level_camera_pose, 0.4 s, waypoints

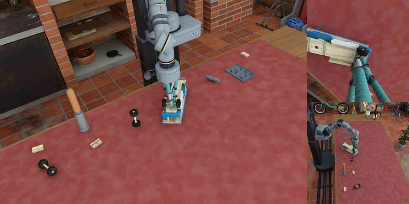R -20 814 993, 0 100 0, 75 0 -66, 14. Base. Camera 906, -8 63 77, 99 13 0
R495704498500600500575500434014 B500500500

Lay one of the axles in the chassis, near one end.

R495706498500600500575500434009
